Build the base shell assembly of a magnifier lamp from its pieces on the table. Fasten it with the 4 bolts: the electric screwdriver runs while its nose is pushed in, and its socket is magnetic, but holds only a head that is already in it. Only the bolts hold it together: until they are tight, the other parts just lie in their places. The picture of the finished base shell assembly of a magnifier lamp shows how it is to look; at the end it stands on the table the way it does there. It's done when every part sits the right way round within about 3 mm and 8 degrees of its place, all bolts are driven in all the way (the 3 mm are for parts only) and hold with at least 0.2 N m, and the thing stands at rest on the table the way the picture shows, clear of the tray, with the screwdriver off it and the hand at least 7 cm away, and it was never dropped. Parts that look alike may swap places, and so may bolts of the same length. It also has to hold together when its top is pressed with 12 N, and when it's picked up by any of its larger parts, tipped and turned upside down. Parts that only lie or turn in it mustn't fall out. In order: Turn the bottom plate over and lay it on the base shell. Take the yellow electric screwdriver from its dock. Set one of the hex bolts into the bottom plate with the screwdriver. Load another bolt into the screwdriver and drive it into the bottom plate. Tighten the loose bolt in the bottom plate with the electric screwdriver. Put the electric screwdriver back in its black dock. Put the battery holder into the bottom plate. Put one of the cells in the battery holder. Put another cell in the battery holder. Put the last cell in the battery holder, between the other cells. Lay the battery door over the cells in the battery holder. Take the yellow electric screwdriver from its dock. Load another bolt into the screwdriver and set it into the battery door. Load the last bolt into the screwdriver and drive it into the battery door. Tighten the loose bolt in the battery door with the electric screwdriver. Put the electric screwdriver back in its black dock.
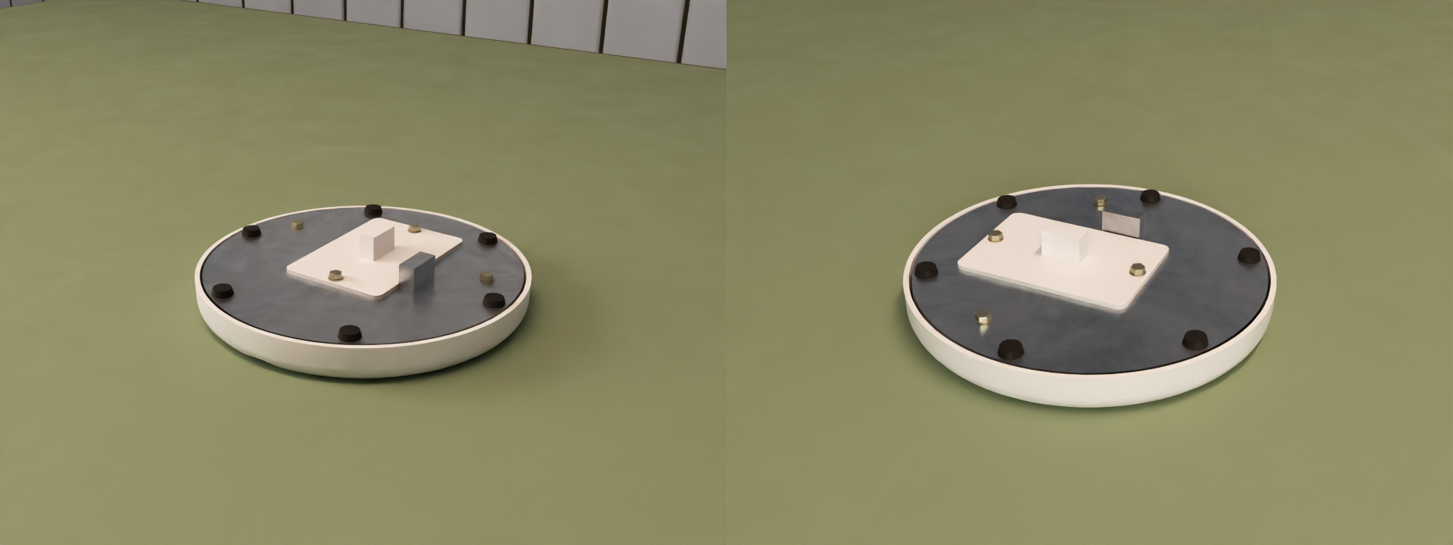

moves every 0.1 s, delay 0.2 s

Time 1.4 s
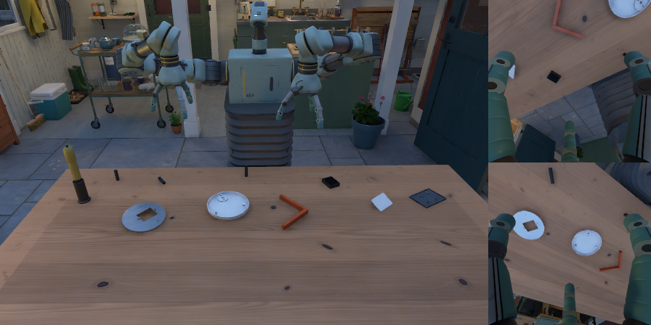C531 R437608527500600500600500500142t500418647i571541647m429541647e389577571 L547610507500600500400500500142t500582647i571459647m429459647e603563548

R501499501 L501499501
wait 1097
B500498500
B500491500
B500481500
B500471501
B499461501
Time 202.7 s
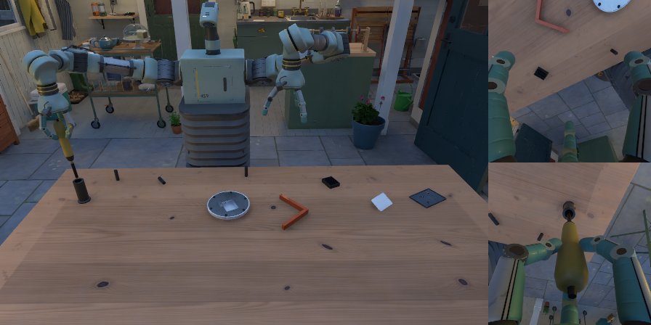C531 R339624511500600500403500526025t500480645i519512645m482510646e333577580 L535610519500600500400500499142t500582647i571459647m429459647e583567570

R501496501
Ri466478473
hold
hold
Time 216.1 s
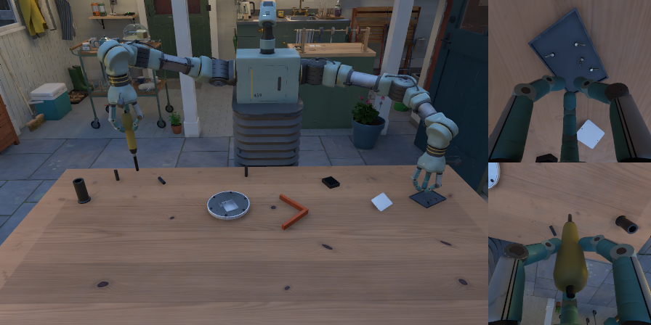C531 R398618511500600500403500526025t500480646i519511645m483510645e393574580 L667684508500600500544500410013t500515647i513493646m487493646e657610577

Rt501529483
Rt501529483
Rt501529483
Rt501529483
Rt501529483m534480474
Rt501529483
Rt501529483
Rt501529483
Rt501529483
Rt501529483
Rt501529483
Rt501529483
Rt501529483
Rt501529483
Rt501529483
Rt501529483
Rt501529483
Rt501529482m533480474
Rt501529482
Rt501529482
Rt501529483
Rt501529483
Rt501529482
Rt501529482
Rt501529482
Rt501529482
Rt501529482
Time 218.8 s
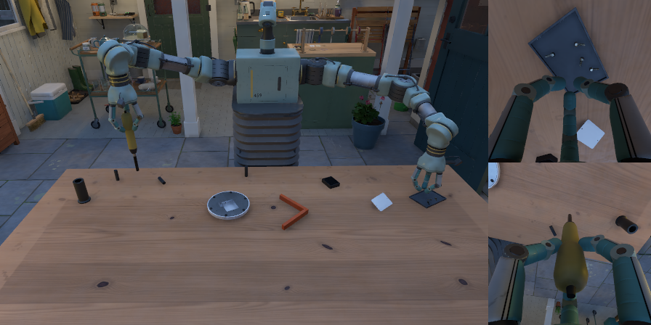C531 R398618511500600500403500526025t500480646i519511645m483510645e393574580 L667684508500600500544500410013t500515647i513493646m487493646e657610577

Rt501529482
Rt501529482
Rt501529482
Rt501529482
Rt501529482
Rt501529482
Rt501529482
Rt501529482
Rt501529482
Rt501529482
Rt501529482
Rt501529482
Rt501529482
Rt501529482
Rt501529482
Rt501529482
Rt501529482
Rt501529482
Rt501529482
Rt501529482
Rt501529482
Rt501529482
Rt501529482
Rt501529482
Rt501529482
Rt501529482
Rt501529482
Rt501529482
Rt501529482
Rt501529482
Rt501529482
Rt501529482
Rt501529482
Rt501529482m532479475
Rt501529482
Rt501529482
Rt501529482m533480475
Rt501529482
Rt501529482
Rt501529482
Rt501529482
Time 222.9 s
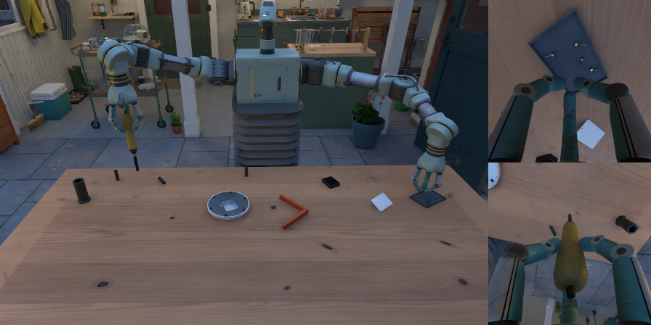C531 R398618511500600500403500526025t500480646i519511645m483510646e393574580 L667684508500600500544500410013t500515647i513493646m487493646e657610577

Rt501529482
Rt501529482
Rt501529482
Rt501529482
Rt501529482
Rt501529482
Rt501529482
Rt501529482
Rt501529482
Rt501529482
Rt501529482
Rt501529482
Rt501529482
Rt501529482
Rt501529482
Rt501529482
Rt501529482 L500496501
Rt501529482 L500492502
Rt501529482 L500487502
Rt501529482 L500483502
Rt501529482m533481475 L499483501
Rt501529482 L499485501
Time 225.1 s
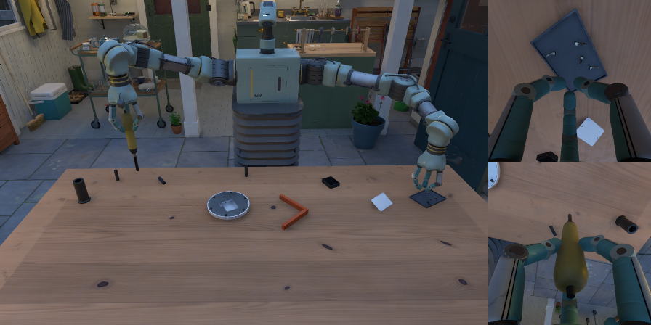C531 R398619511500600500403500526025t500480646i519511645m483510646e393574580 L667682508500600500544500410013t500515647i513493646m487493646e657609577

Rt501529482 L499490501
Rt501529482 L500494501
Rt501529482
Rt501529482
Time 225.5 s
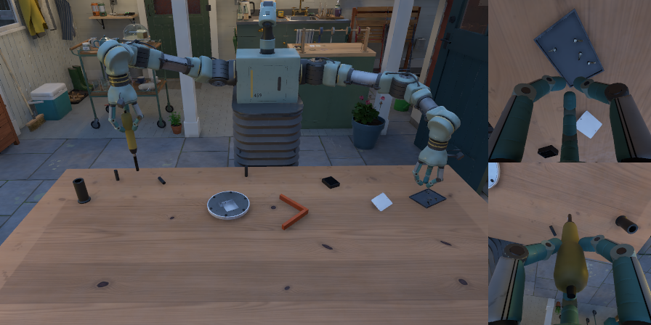C531 R398618511500600500403500526025t500480646i519511645m483510645e393574580 L666678508500600500544500410013t500515647i513493646m487493646e657607578

Rt501529482
Rt501529482
Rt501529482
Rt501529482m532480475 B500502500
Rt501529482 B499510500
Rt501529482 B498524500
Rt501529482 B498533500
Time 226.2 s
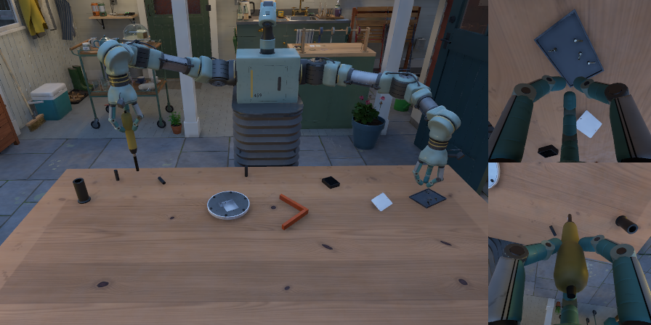C531 R398619511500600500403500526025t500480646i519511645m483510645e393574580 L667677508500600500544500410013t500515647i513493646m487493646e657607578

Rt501529482 B498532500
Rt501529482 B499520501
Rt501529482
Rt501529482
